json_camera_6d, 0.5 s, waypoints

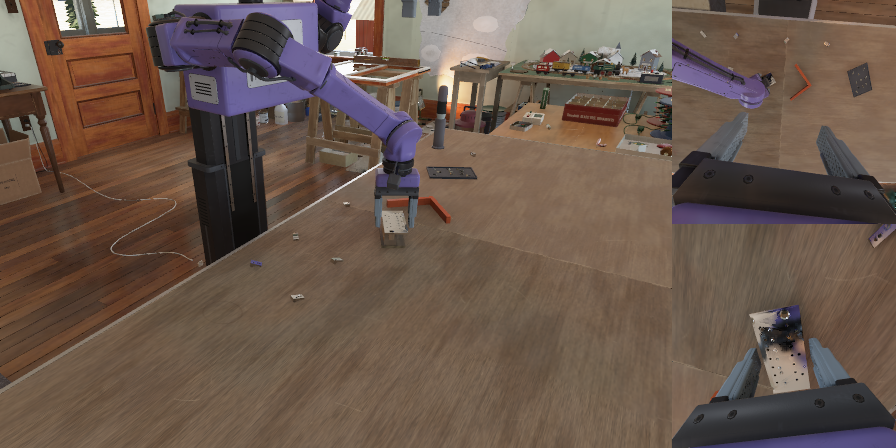R 137 -8 1086, 0 89 45, -100 -1 2, 67. L 181 -447 970, 0 90 45, 64 -35 69, 94. Base. Camera 524, 0 -89 -45
{"right": {"position": [0.137, -0.008, 1.086], "rotation": [-0.025, 0.448, -0.894, -1.000, -0.011, 0.022], "gripper": 0.067}, "left": {"position": [0.181, -0.447, 0.970], "rotation": [-0.770, -0.281, 0.573, 0.639, -0.346, 0.687], "gripper": 0.094}, "base": [0.000, 0.000, 0.000]}

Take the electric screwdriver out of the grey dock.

{"right": {"position": [0.124, -0.040, 1.084], "rotation": [-0.024, 0.447, -0.894, -1.000, -0.010, 0.022], "gripper": 0.067}, "left": {"position": [0.181, -0.447, 0.970], "rotation": [-0.769, -0.282, 0.574, 0.640, -0.346, 0.686], "gripper": 0.094}, "base": [0.000, 0.000, 0.000]}
